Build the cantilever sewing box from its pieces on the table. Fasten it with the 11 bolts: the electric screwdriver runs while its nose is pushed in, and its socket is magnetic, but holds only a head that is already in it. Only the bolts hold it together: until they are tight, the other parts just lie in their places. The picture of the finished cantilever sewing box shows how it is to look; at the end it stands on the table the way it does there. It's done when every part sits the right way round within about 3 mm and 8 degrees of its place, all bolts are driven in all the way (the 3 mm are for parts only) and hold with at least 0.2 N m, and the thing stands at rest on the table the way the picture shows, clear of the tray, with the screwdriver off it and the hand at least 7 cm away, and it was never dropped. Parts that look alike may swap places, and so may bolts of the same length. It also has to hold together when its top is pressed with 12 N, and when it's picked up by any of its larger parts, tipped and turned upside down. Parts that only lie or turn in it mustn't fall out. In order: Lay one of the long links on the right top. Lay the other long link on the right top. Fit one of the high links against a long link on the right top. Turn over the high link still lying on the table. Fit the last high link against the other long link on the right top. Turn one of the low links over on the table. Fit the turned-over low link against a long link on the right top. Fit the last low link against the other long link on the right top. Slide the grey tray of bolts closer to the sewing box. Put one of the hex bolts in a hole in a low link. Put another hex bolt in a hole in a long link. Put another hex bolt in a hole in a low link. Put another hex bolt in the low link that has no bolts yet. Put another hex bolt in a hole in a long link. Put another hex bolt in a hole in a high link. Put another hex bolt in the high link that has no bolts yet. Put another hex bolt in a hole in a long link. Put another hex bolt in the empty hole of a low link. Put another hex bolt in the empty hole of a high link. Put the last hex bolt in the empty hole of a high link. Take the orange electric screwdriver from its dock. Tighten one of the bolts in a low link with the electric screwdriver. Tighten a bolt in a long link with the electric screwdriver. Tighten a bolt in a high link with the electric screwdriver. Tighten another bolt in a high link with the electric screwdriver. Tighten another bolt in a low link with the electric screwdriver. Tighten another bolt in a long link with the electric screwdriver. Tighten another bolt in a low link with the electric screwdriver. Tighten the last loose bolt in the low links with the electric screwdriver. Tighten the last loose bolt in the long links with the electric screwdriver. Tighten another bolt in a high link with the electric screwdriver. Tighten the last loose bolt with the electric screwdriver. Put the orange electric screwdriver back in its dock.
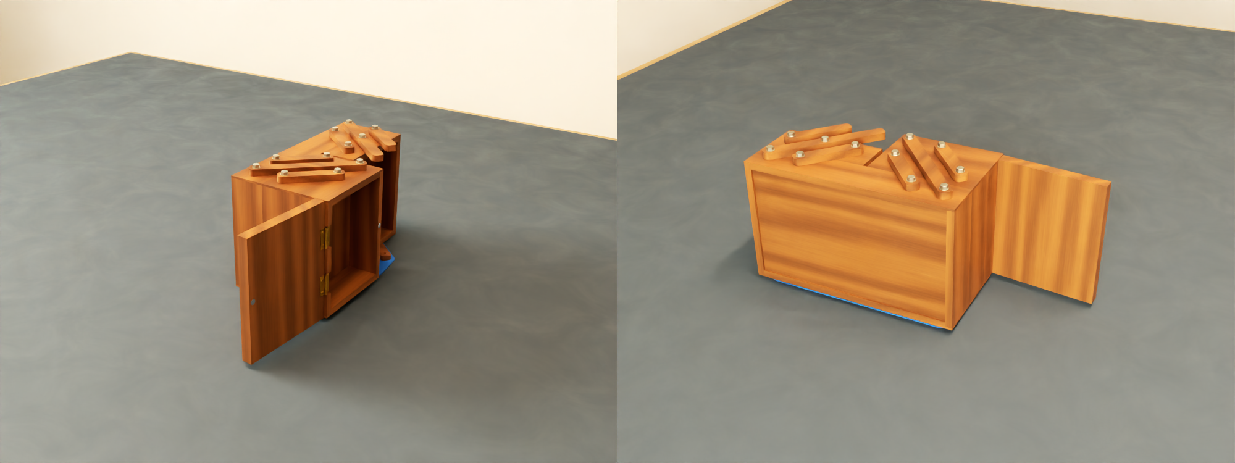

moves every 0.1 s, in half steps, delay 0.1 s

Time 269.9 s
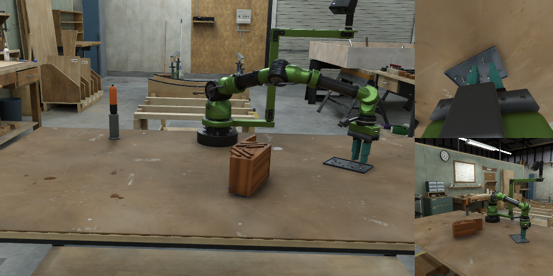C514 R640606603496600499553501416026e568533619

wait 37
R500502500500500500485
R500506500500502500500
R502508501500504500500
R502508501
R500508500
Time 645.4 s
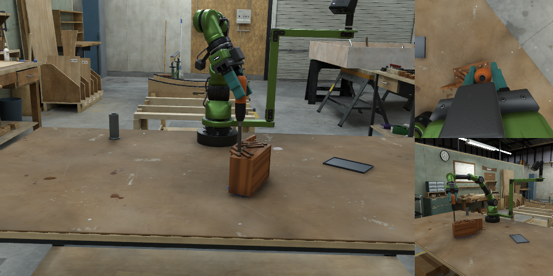C514 R530540532547584474452500412035e513498624

R501500498
hold
R503500499
hold
R500502500
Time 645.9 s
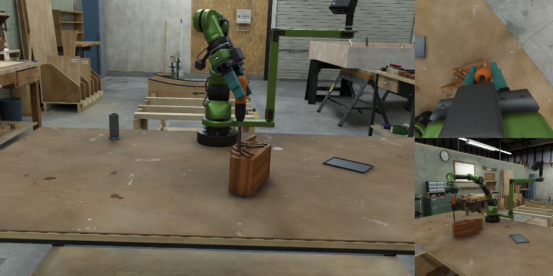C514 R530540532547585475452500412035e513498623

R499502502
R499504502
R499506502
R497508501
R497510501
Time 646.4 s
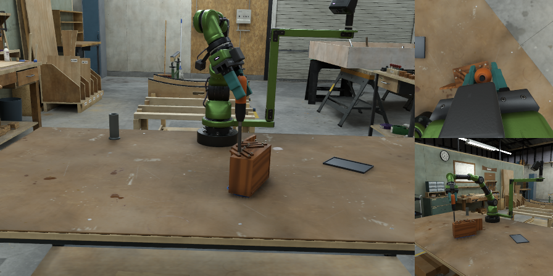C514 R530540532547584474452500412035e513497624

hold
R498510499
R498512499
R500512500
R500512500
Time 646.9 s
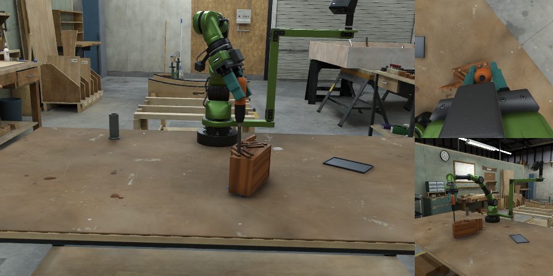C514 R530541532547584474452500412035e513498624

hold
R500510500
hold
hold
hold
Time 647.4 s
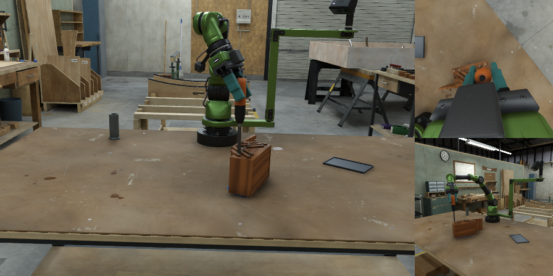C514 R530541532547584474452500412035e513497624

hold
hold
hold
hold
hold
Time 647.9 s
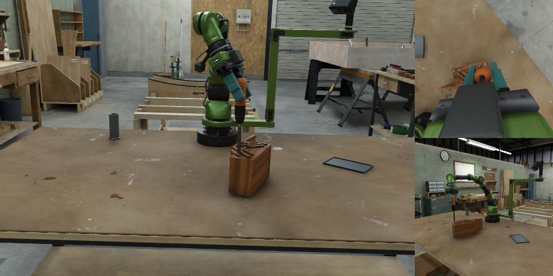C514 R530541532547584474452500412035e513497624

hold
hold
hold
hold
hold
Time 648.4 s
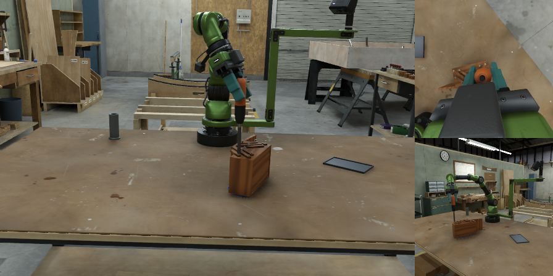C514 R530542532547584474452500412035e513497624

hold
hold
hold
hold
R500510500
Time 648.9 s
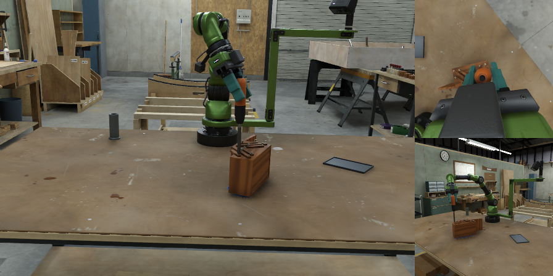C514 R530542532547584474452500412035e513497624

hold
R500510500
R500512500
hold
R500512500
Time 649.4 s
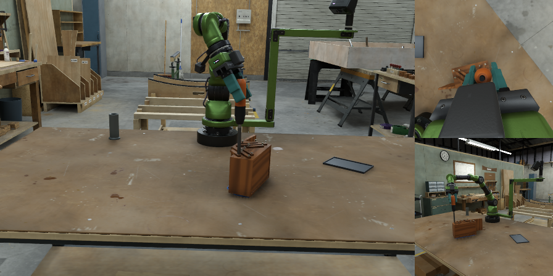C514 R530542532547584474452500412035e513497624

hold
R500512500
R500514500
hold
hold
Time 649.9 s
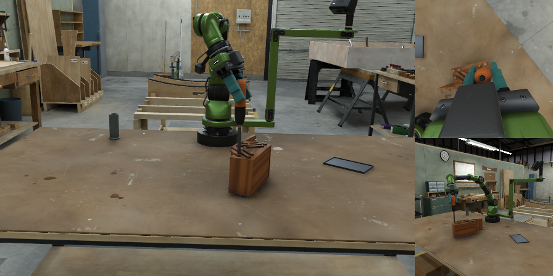C514 R530542532547584474452499412035e513497624

R498514499
hold
hold
R500514500
hold
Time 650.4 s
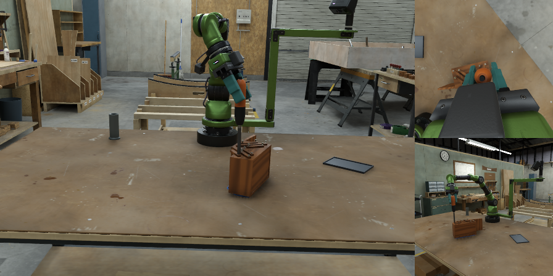C514 R530542532547584474452500412035e513497624

hold
hold
hold
hold
hold
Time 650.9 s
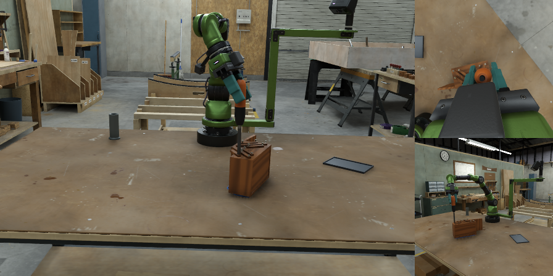C514 R530543532547584474452499412035e513497624

hold
hold
hold
hold
hold
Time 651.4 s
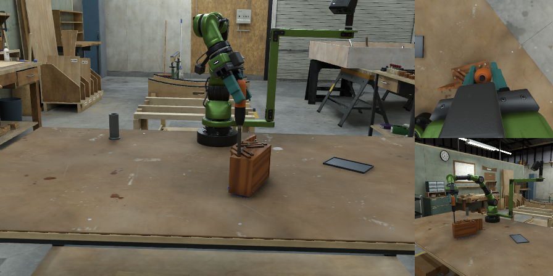C514 R530543532547584474452499412035e513497624

hold
hold
hold
hold
hold
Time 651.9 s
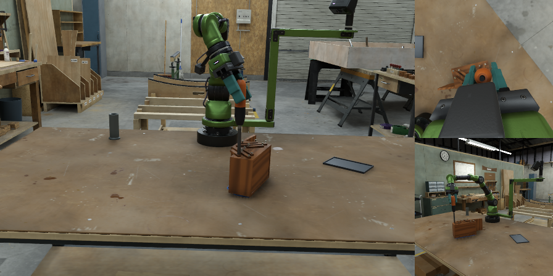C514 R530543532547584474452499412035e513497624

R501508498
R501500498
R501494498
R501492498
R503490499
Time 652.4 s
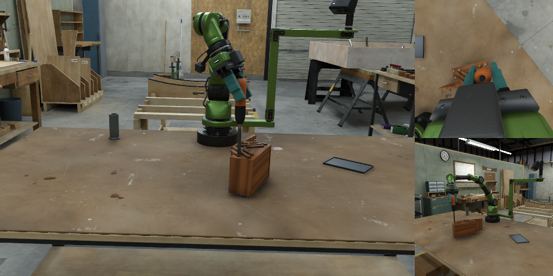C514 R530542532547585474452500412035e513498624

R502482501
R502472501
R501470503
R504474508
R513482521e514482522
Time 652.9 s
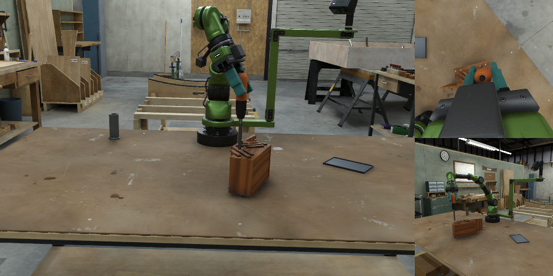C514 R530537533547585474452500412035e514497624

R517490528
R515496527
R510500521
R507502512
R502502504
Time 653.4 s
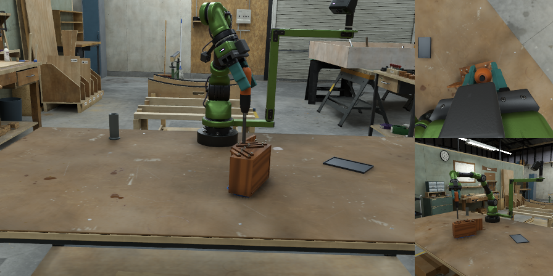C514 R534535538547585474452500412035e516493630

R500502500
hold
hold
hold
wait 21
R497502501
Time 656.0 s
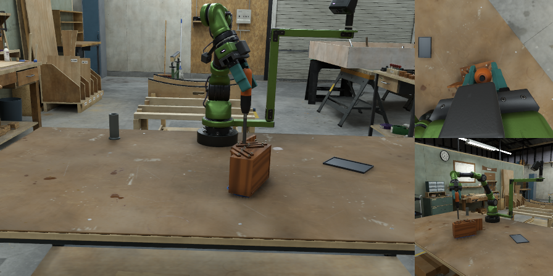C514 R534536539547585474452500412035e516493630

R492508504
R491512506
R495512504
R499510502
R500506500
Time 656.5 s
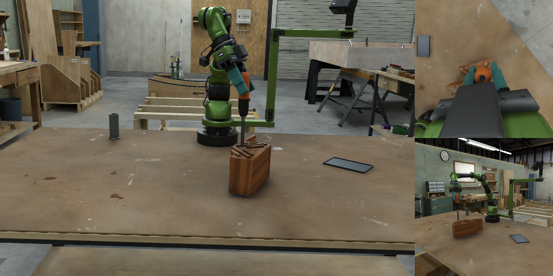C514 R533538539547585474452500412035e516492631

R500504500
R500504500
hold
R500502500
hold
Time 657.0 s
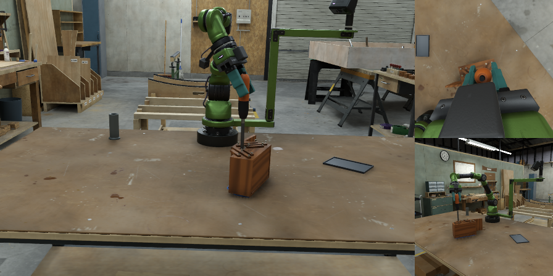C514 R533540539547585474452500412035e516492631

R497500501
R497500501
hold
R498500499
hold
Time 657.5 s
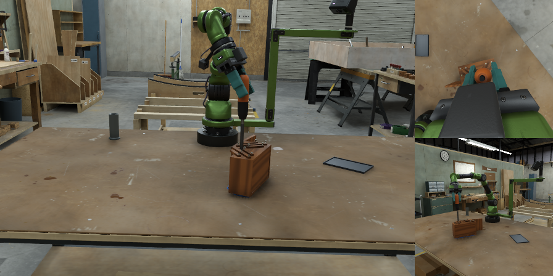C514 R532540539547585474452500412035e516492631

R500500500
R500502500499500502500
R500504500
R497506501
R497508501
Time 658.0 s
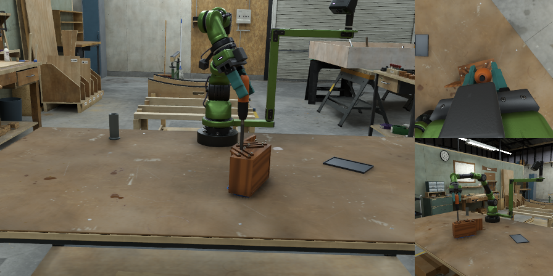C514 R532540539547585474452500412035e516492631

hold
R498510499
hold
R498512499
R500512500
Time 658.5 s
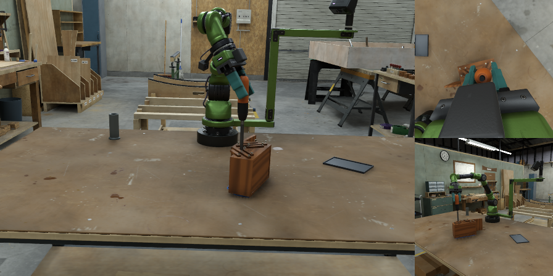C514 R532541539547584474452500412035e516492631

hold
R498510499
hold
hold
hold
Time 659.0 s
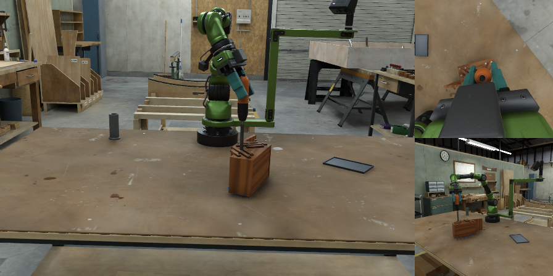C514 R532541539547584474452500412035e516492631

hold
hold
hold
hold
hold
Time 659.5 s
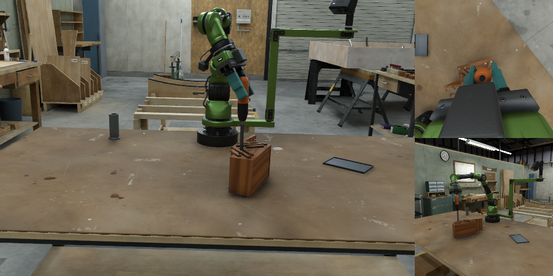C514 R532541539547584474452499412035e516492631

hold
hold
hold
hold
hold
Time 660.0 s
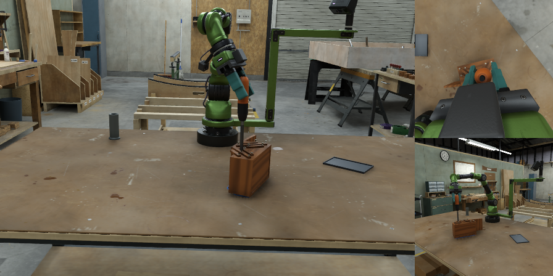C514 R532541539547585474452499412035e516492631

hold
hold
hold
R500510500
R500512500
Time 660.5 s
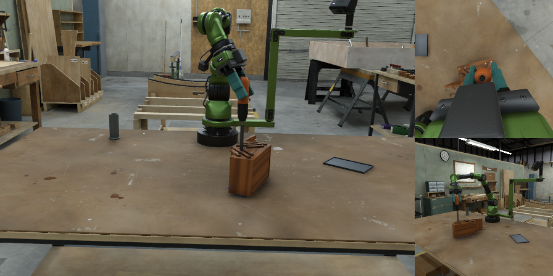C514 R532542539547585474452499412035e516492631

hold
R500512500
hold
R500512500
R500514500
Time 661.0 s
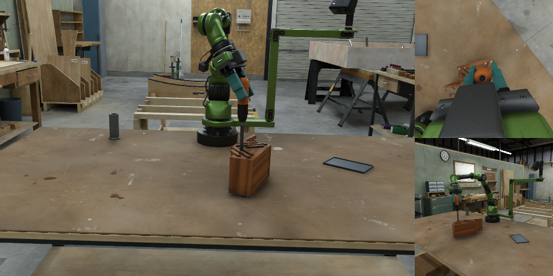C514 R532542540547585474452499412035e516492631

hold
hold
R498514499
hold
R500514500
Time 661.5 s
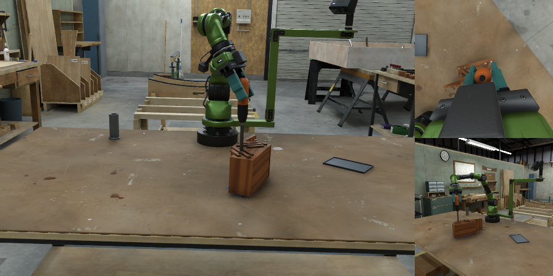C514 R532542540547584474452499412035e516492631

R500514500
hold
hold
hold
hold
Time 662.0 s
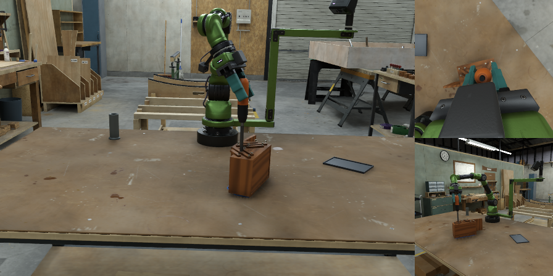C514 R532542540547584474452499412035e516492631

hold
hold
hold
hold
hold
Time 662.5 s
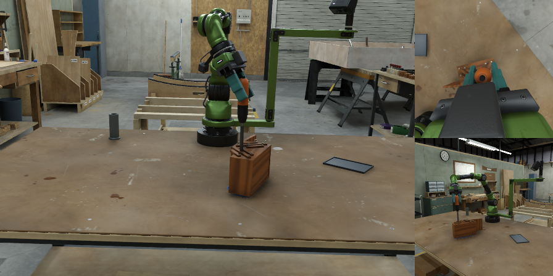C514 R532543540547584474452499412035e516492631

hold
hold
hold
R498512499
hold
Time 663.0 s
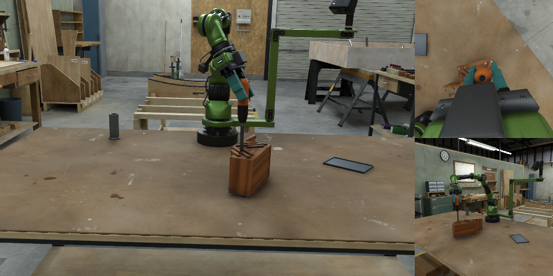C514 R532543540547584474453499412035e516492631

hold
hold
hold
hold
hold
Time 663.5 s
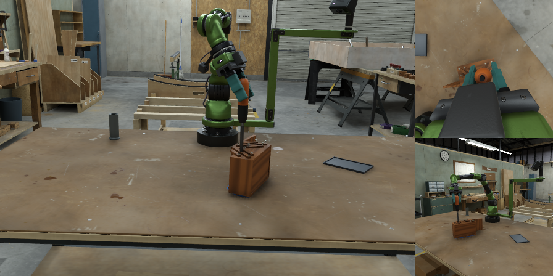C514 R532543540547584474452499412035e516492631

hold
hold
hold
hold
hold
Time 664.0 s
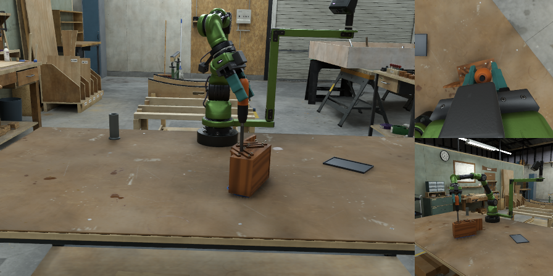C514 R532543540547584474452499412035e516492631

hold
hold
hold
hold
hold
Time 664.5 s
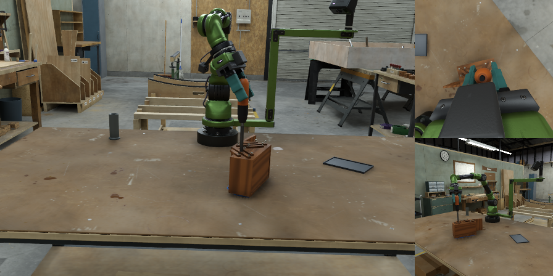C514 R532543540547584474452499412035e516492631

hold
hold
hold
hold
hold
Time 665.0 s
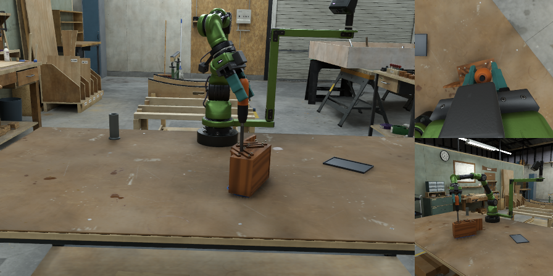C514 R532543540547584474452499412035e516492631

hold
hold
hold
hold
hold
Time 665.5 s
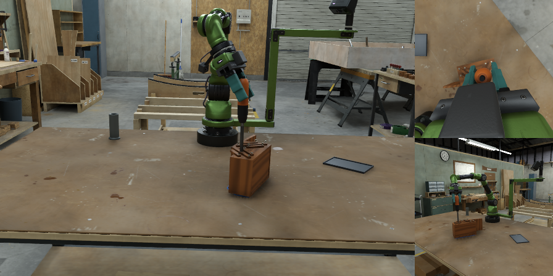C514 R532543540547584474452499412035e516492631

hold
hold
hold
hold
hold
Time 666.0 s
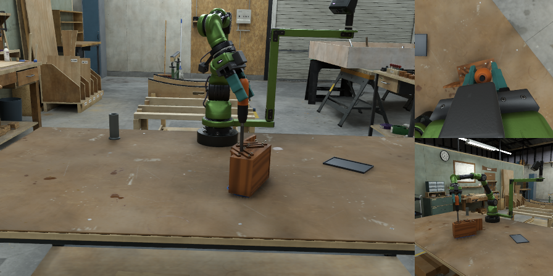C514 R532543540547584474452499412035e516492631

hold
hold
R500510500
R500502500
R501494498
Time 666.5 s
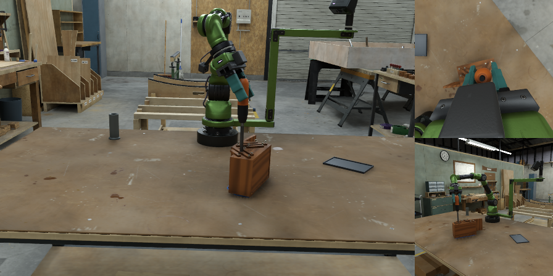C514 R532543540547584474452499412035e516492631

R501492498
R501490498
R500482500
R501474503
R506474509
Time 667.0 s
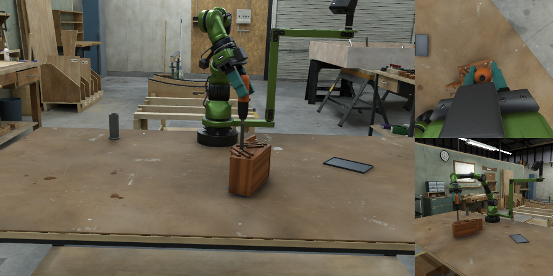C514 R533539539546585474452499412035e516492631

R513470516
R519478525
R520492528
R514500519
R506504506
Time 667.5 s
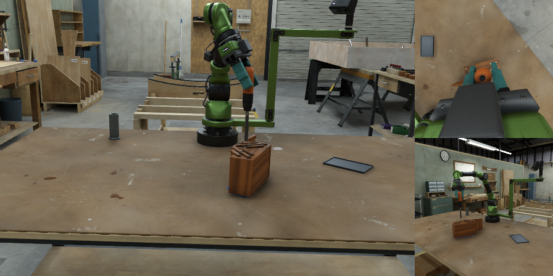C514 R536535545546585474452499412035e517489636

hold
hold
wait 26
R499500502
R494504506
R489510509
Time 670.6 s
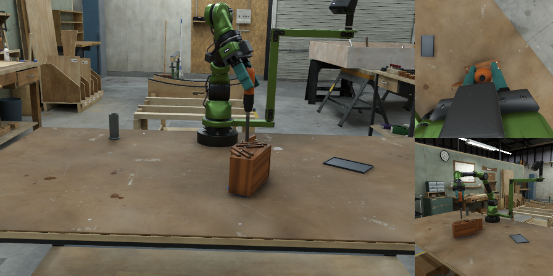C514 R537536545546585474452499412035e517489637

R492512509
R495510504
R499508502
R500506500
R500504500
